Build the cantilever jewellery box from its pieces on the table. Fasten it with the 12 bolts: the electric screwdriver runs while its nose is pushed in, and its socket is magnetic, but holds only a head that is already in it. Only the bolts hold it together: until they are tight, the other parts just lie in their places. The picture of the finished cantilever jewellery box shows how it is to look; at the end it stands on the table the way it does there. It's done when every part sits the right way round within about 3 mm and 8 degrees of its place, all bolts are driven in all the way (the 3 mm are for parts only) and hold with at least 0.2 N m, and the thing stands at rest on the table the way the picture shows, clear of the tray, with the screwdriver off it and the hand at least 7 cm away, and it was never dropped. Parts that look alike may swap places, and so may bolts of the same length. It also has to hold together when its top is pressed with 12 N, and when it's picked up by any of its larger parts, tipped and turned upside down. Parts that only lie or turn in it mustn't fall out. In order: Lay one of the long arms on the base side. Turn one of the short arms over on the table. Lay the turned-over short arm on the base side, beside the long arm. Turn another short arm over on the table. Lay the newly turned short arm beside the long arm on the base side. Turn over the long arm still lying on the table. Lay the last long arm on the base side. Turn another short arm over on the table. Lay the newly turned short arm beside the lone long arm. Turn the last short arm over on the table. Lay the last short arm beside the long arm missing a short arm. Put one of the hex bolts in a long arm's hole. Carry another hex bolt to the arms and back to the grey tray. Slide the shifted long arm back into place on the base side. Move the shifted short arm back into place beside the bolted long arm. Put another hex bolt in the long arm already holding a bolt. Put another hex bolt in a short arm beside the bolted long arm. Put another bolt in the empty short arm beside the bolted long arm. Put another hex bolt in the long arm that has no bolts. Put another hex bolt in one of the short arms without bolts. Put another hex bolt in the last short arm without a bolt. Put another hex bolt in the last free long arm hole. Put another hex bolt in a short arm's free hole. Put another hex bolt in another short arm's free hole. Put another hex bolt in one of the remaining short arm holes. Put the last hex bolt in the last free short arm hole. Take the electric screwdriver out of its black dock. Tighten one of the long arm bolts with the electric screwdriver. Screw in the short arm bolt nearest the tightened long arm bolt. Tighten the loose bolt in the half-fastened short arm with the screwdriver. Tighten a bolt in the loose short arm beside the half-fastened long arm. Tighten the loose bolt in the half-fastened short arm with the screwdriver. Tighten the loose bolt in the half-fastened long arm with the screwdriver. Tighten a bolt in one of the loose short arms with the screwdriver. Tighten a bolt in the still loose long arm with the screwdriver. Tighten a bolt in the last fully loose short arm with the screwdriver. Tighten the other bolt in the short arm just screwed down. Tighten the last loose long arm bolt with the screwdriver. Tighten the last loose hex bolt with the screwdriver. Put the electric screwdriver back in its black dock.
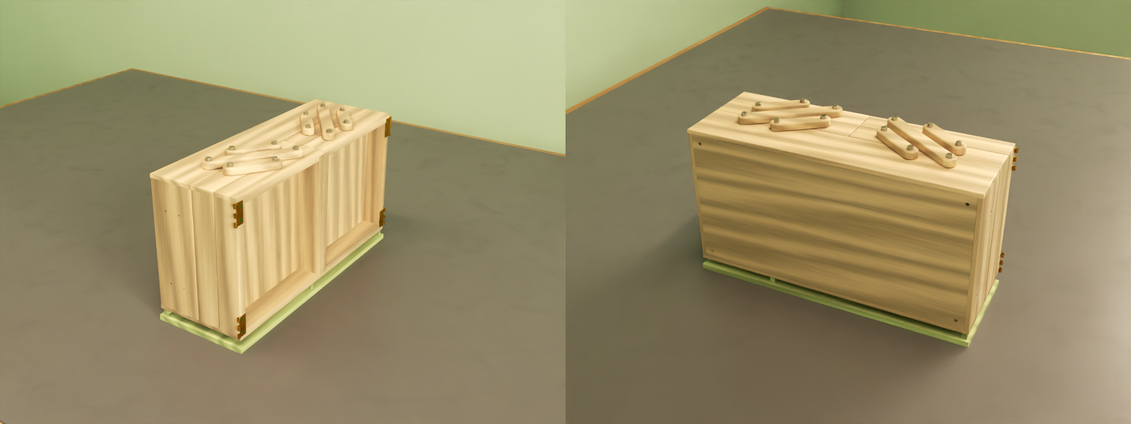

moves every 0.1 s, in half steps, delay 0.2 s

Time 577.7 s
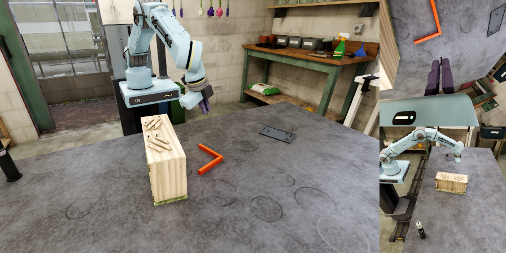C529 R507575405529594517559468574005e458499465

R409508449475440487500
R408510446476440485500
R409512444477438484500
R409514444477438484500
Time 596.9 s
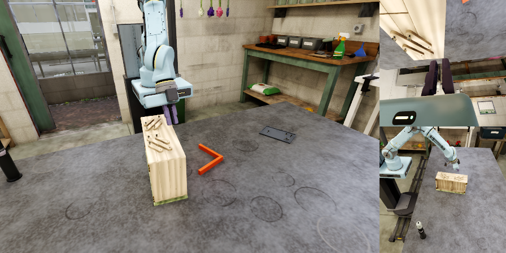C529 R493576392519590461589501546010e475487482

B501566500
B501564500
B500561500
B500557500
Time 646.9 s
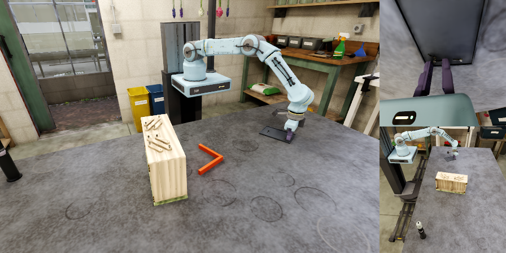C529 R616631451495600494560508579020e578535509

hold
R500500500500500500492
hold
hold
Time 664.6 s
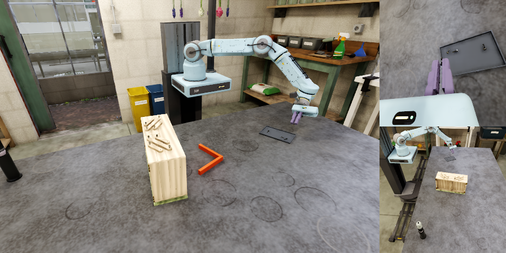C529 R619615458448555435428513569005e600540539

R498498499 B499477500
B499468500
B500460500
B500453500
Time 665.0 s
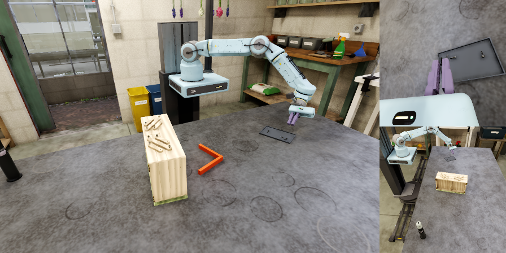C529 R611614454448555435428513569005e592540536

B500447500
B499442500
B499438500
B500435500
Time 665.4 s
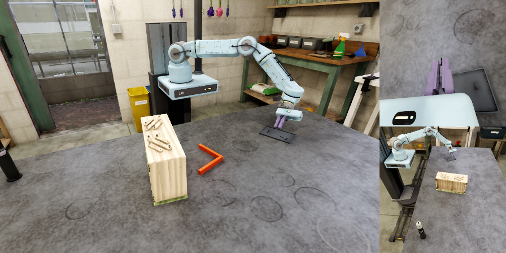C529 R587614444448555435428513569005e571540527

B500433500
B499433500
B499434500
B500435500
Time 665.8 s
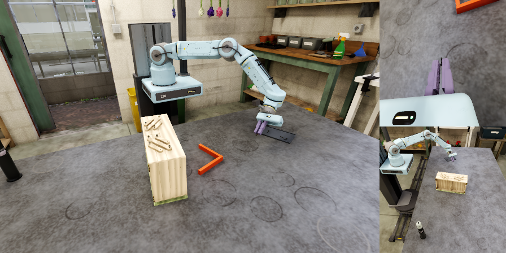C529 R561614433448555435428513569005e544540516

B500439500
B499444500
B499450500
B500456500
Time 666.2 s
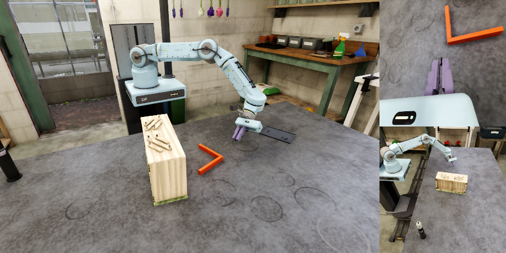C529 R536614422448555435428513569005e520540505

B500463500
B500472500
B500480500
B500489500
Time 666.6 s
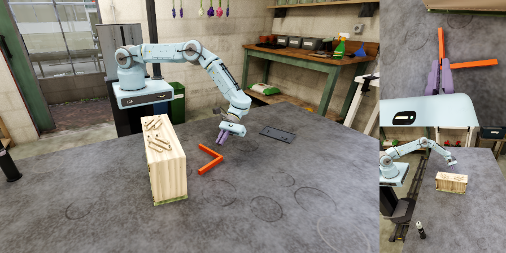C529 R523614416448555435428513569005e504540498

hold
hold
hold
hold
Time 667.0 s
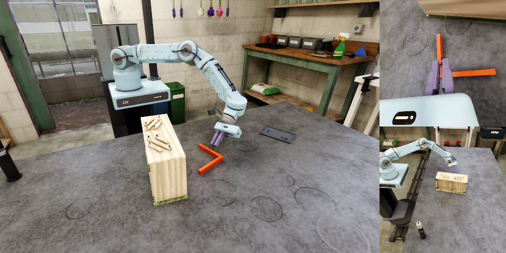C529 R522614416448555435428513569005e502540497

hold
hold
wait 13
R497492496504502497500
R491480491507502495500
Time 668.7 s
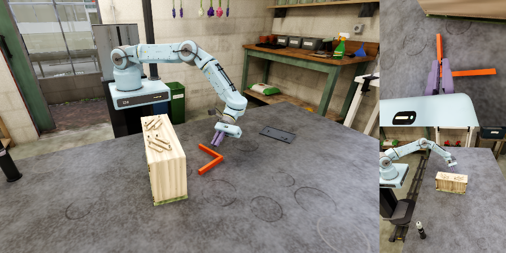C529 R521614416448555435428513569005e502540497

R480458483512506490500
R470438476517508484500
R460420468520510479500
R457414469523512478500
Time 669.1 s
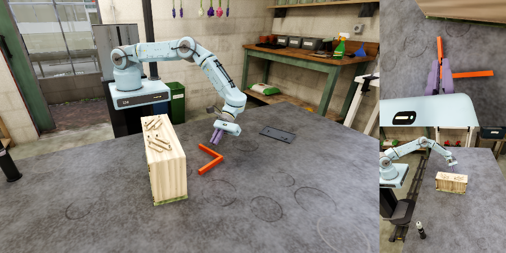C529 R519608413449562440431512572005e498529493

R457416469524514474500
R453422465525514473500
R448428457526516466500
R448442453528518463500
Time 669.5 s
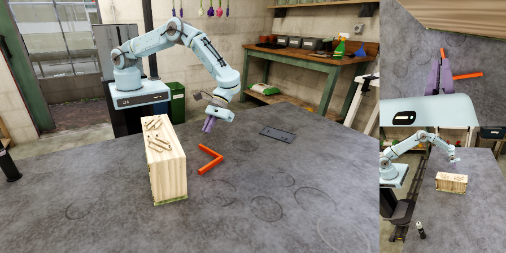C529 R510590406457579457440511579005e483509482

R449462454525518464500
R455482457523516464500
R455498457522516462500
R446504448522520457500
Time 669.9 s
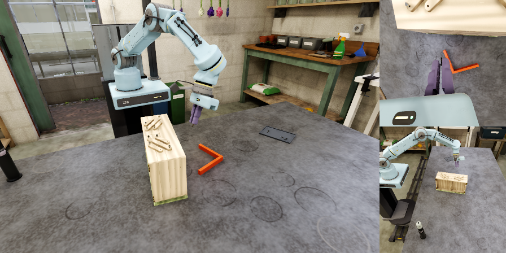C529 R497579396479596480455509589005e466502469

R437506439523522451500
R433506434524524445500
R436506436519524445500
R444504442514522451500
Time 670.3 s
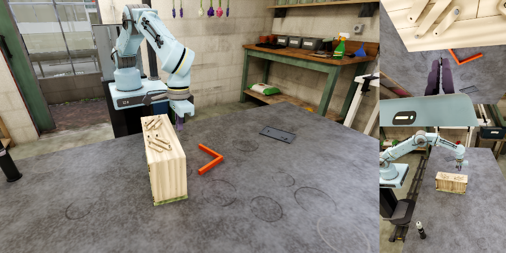C529 R487579385507600496469506595005e445506455

R462508460509516464500
R479518476506512476500
R489520487
R494516495502502496500
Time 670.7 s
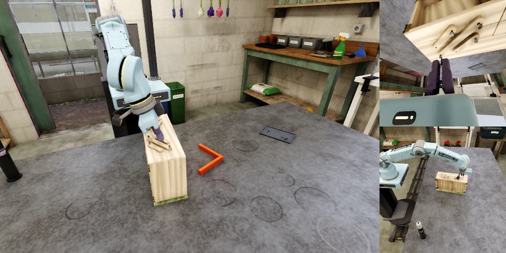C529 R476581374538592502485504599005e429514447

R498508499
R500506500
hold
hold
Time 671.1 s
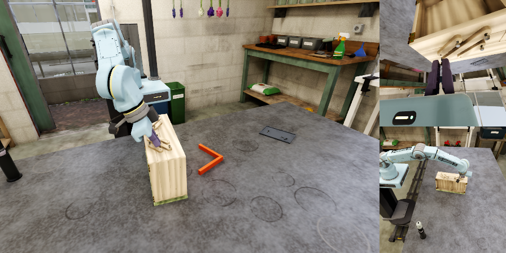C529 R475584373541591502487504599005e428516446

hold
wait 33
R501502498
R501504498
R500506500
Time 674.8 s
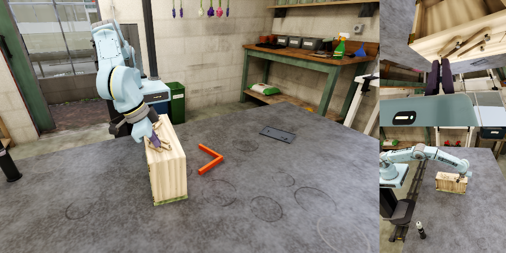C529 R475584373541591502487504599005e428516446

hold
R500502500
R500502500
hold
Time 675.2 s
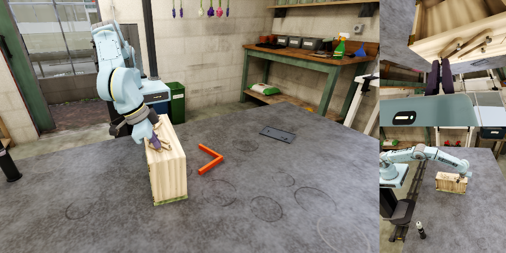C529 R475585373541591502487504599005e428516446

R500502500
R500502500
R500504500
hold
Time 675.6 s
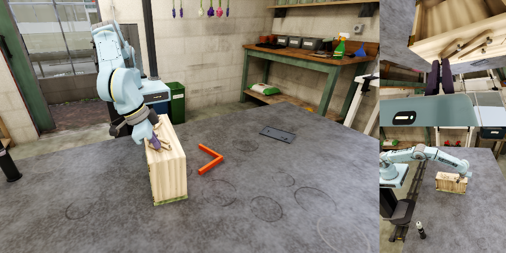C529 R475585373541591502487504599005e428517446

R501502498
hold
R500500500
hold
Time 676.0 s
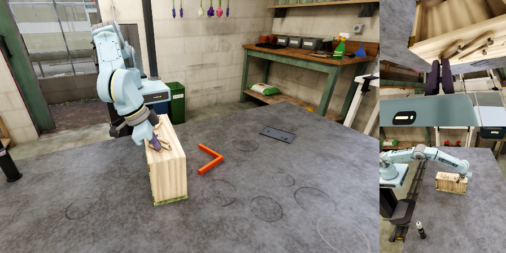C529 R476586373541591502487504599005e428517446

hold
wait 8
R500502500
R499506502
R499508502
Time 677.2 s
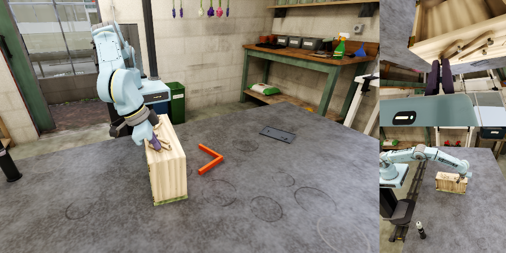C529 R475586373541591502487504599005e428517446

R500506500
R500506500499500502500
R500506500499504502500
R499506502500516500500
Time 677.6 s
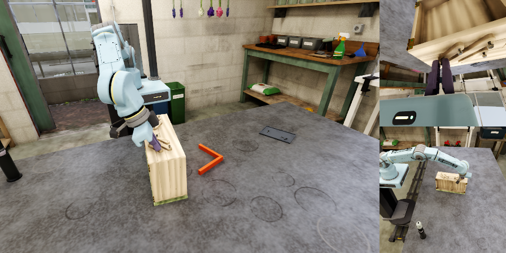C529 R475587373541591502487504599005e428517446

R501506503502528501500
R502506501502536501500
R502504501502536501500
R502504501502536501500
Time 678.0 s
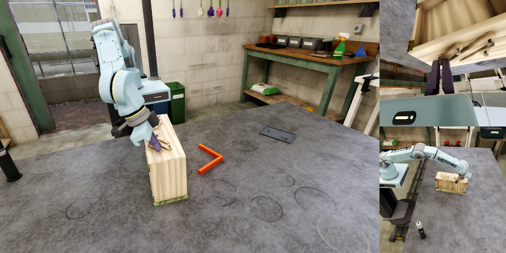C529 R476587373541591496502504600005e428512448

R502504501500536500500
R502504501500536500500
R502504501500536500500
R502504501499536502500
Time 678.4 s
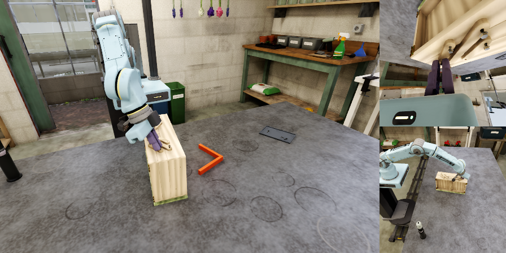C529 R476587373539591485528504596005e431506451

R502504501501536503500
R502504501502536501500
R503504499500536500500
R503504499500536500500
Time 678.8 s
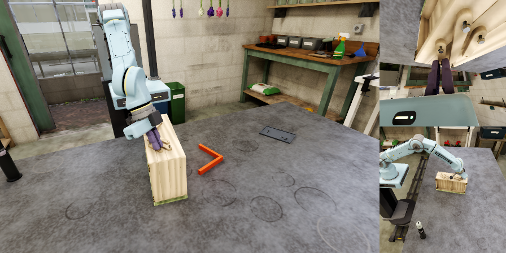C529 R476587374533591475553504585005e436502454

R503504499500536500500
R503504499500536500500
R503504499500536500500
R503504499500536500500
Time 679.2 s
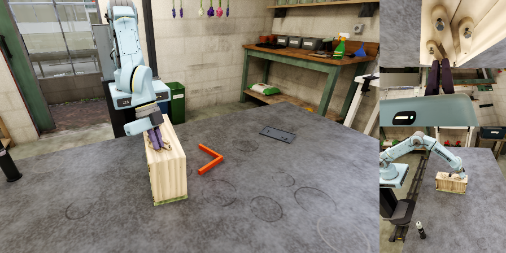C529 R476587374525591467574504567005e444500458

R503504499503532499500
R503504499503520499500
R502504501500506500500
hold
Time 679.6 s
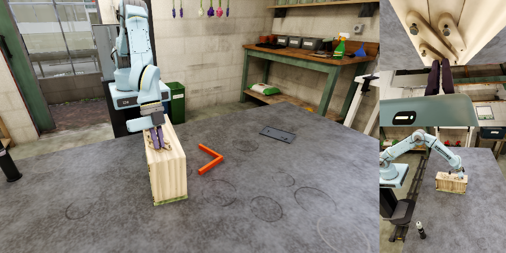C529 R477587374517591463588503547005e451500461

hold
hold
hold
hold
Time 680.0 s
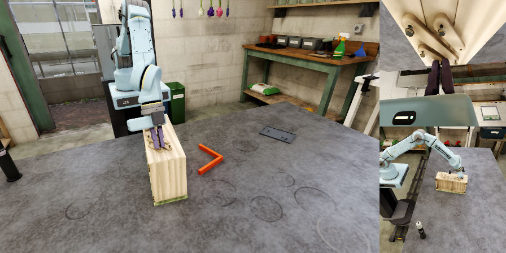C529 R477587374516591462589504546005e451500462

hold
hold
hold
hold
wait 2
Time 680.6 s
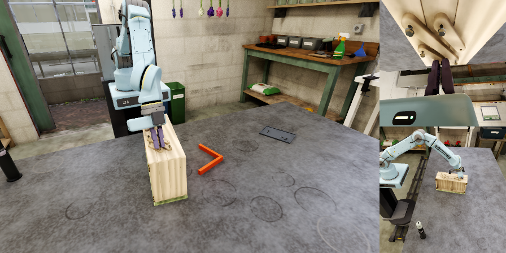C529 R477587374516591462589504546005e451500462

hold
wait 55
R500502500
R500502500502500501514
R502502501502500501504
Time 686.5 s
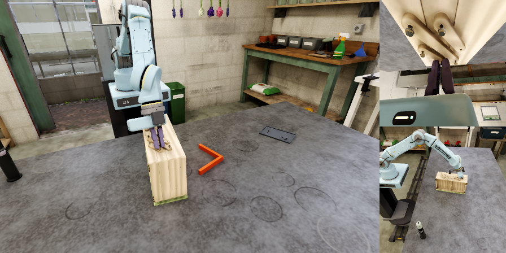C529 R477587374516591462589504546005e451500462

hold
hold
R501500498
R502498501
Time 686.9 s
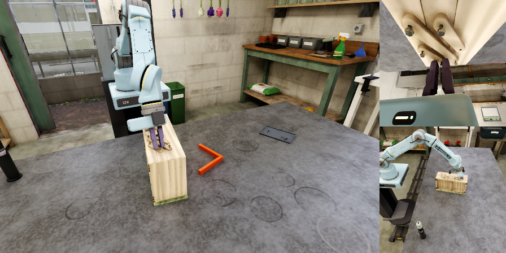C529 R477587374516591462589504546010e451500462

R502488501
R500468500
R499458502
R499460502
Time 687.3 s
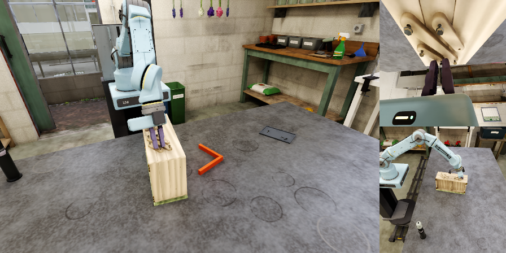C529 R477584374516591463589504546010e451498463

R500468500
R499478497
R501488498
hold
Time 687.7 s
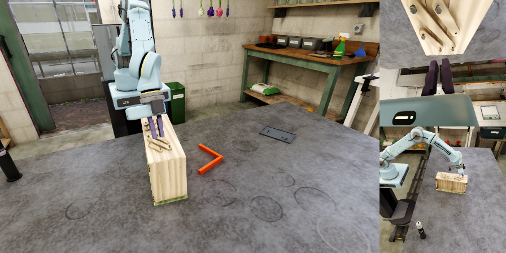C529 R477577374516591463589504546010e450495464

R500498500
hold
hold
B500501500
B500507500
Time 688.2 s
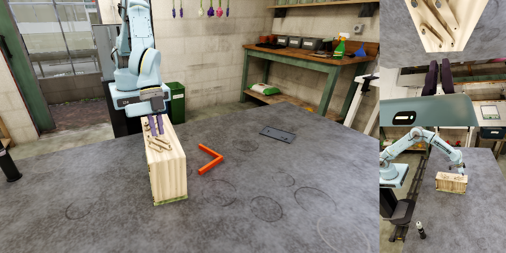C529 R477576374516591463589504546010e450495465

B500515500
B500525500
B500534500
B500542500
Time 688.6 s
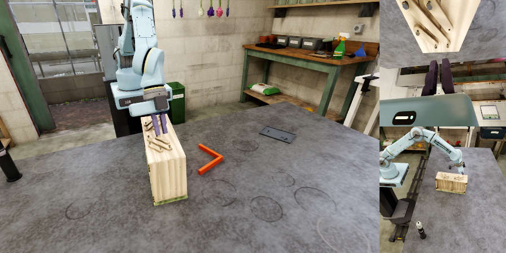C529 R482576376516591463589503546010e456495467

B500548500
B501554500
B501559500
B500563499
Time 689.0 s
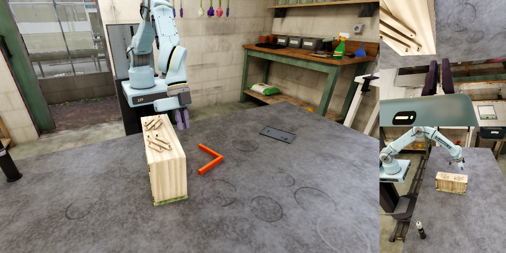C529 R501576384516591463589503546010e475495475

B500567499
B501567500
B501566500
B500565500
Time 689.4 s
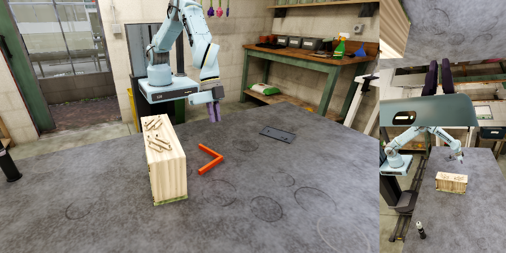C529 R527576395516591463589504546010e501495486

B500564500
B500561500
B500557500
B501550500
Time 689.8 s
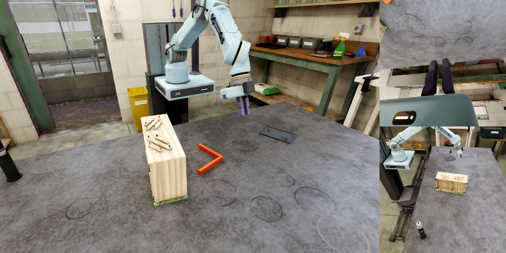C529 R553576406516591463589504546010e526495497

B501543500
B500536500
B500527500
B500518500
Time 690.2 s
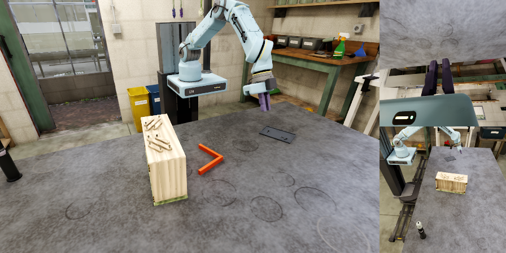C529 R572576415516591463589504546010e544495505

B500509500
hold
hold
hold
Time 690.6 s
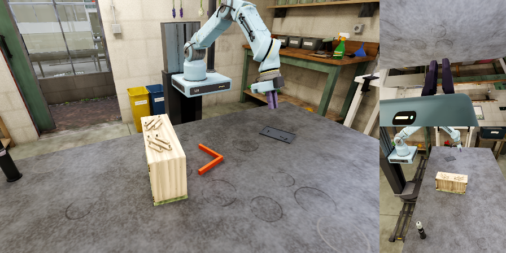C529 R575576416516591463589504546010e549495507

hold
hold
hold
hold
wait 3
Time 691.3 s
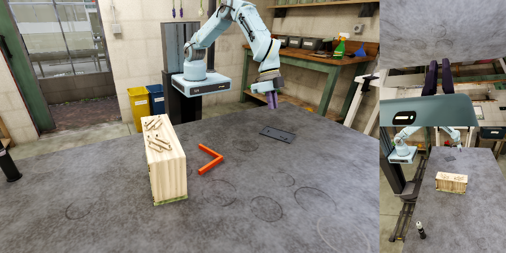C529 R575576416516591463589504546010e549495507

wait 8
R502504505504508502500
R503512511507518504500
R510524521515532506500
R510532528524548506500
R516538535529558506500
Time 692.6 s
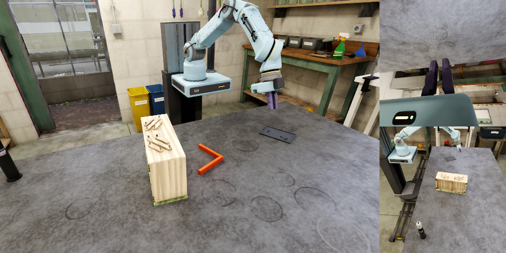C529 R576580419507595468595503530010e554497508

R518542539532564503500
R519542541534564499500
R520540540534566495500
R520540540531566491500
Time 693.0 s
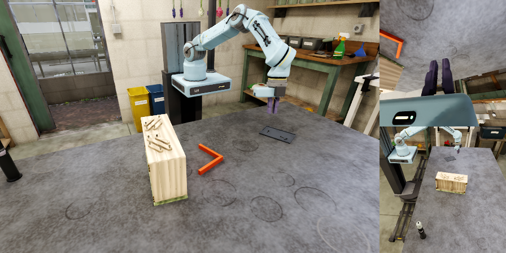C529 R580588428497600491599502483010e563509507

R522540540531566487500
R522540540529564483500
R525542540526566480500
R528540537524564476500
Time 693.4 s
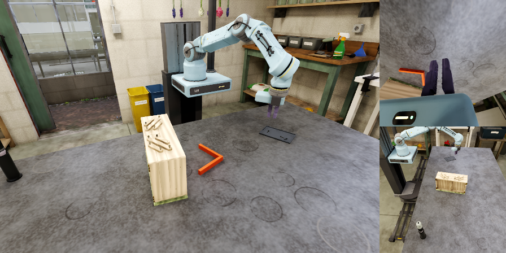C529 R584596435506599511582502443010e564516504

R527536534523564473500
R526536533517564471500e498488504
R527536532514564469500
R529534531509564469500
